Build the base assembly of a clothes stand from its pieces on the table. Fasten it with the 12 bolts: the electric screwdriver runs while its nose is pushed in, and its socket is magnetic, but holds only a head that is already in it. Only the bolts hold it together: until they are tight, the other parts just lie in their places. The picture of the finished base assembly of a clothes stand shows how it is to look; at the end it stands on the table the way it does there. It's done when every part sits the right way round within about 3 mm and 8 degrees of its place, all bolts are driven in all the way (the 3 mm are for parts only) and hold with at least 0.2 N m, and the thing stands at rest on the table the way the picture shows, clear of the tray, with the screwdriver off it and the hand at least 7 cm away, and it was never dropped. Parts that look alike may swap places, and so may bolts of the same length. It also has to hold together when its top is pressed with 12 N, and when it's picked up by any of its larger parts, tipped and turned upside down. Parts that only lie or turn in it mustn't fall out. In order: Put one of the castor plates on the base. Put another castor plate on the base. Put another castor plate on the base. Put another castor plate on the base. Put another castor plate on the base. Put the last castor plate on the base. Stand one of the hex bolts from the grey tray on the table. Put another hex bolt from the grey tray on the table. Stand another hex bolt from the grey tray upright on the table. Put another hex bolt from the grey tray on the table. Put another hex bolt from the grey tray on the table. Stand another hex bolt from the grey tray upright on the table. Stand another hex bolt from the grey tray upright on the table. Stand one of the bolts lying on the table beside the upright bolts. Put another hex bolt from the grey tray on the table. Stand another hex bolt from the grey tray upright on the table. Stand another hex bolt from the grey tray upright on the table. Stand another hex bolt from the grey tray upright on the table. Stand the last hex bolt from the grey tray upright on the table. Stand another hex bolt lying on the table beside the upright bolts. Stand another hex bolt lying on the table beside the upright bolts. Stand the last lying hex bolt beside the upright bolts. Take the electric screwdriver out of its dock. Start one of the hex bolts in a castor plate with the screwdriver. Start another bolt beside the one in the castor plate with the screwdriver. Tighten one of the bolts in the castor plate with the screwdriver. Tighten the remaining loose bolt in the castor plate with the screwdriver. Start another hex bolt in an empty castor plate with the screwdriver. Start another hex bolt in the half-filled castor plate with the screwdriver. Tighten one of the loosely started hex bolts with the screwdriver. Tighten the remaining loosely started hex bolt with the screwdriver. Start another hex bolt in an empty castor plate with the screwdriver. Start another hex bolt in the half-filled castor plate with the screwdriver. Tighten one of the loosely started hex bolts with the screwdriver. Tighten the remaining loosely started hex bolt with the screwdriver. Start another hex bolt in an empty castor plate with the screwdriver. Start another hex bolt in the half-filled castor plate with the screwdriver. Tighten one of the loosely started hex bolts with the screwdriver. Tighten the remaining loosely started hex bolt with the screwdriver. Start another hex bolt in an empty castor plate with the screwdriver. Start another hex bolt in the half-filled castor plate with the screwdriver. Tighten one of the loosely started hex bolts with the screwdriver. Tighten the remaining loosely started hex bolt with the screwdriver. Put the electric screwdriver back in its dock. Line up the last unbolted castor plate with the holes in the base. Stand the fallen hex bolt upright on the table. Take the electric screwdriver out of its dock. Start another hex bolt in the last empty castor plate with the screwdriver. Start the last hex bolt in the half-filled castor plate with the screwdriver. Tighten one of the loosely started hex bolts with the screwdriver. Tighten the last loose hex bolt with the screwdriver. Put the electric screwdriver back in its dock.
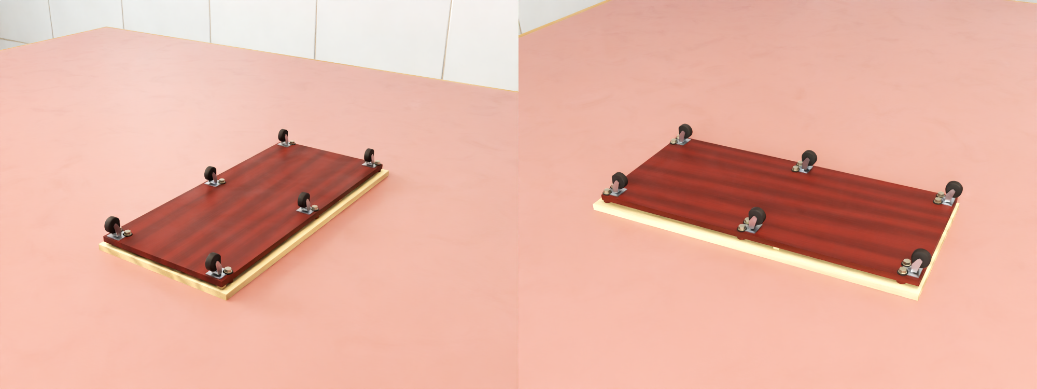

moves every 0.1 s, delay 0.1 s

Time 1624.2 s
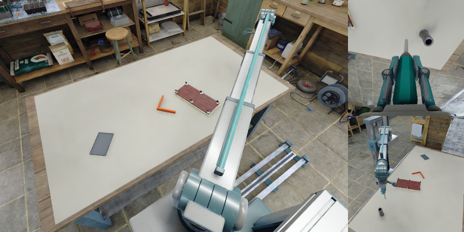C552 R631657498504600494566502575028e619603479

B499452500
B499462500
B500479500
hold
hold
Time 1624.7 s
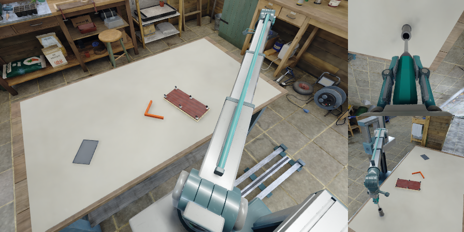C553 R627659497503600494566503575028e614604477

hold
hold
hold
hold
hold
